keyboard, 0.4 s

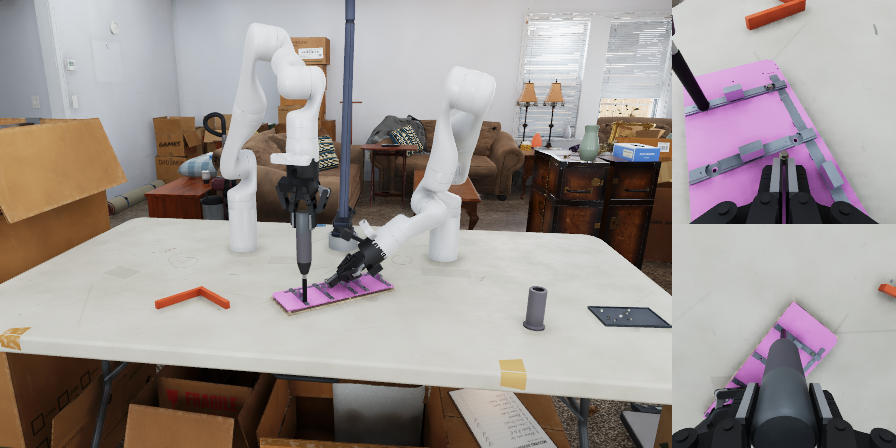R -77 310 1117, 0 100 1, -92 -1 39, 37. L -1 503 1209, -79 61 -10, -12 0 99, 2. Camera 542, 0 28 96, 100 0 0

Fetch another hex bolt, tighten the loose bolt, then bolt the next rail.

R> a10 r25 w18 x37 L> x1
